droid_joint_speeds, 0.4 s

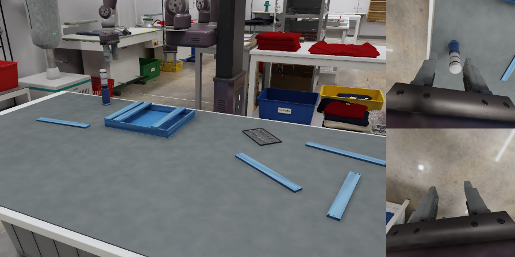R joints 24 52 25 97 2 6 34, 382 -330 100, 0 0 -100, 87 50 0, 50. L joints 19 21 33 105 2 21 -20, 377 297 236, 0 -1 -100, -2 100 -1, 50. Torso joints 825. Base. Camera -664 1620 532, 38 -84 -38, -91 -41 0

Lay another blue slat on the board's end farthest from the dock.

[0.00, 0.00, 0.00, 0.00, 0.00, 0.00, 0.00, 0.47, 0.55, 0.29, -0.06, -0.32, 0.01, 0.09, -0.52, 0.47, 0.000, 0.000, 0.000, 0.000]
